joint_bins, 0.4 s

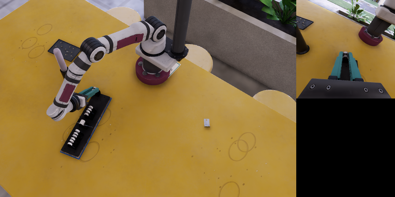R joints 10 67 72 -58 121 -68, 284 -117 824, -84 -14 -52, -28 94 21, 18. Camera 673 495 1875, -41 -32 -85, -62 79 0

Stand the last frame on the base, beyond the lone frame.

127 129 130 130 124 131 1
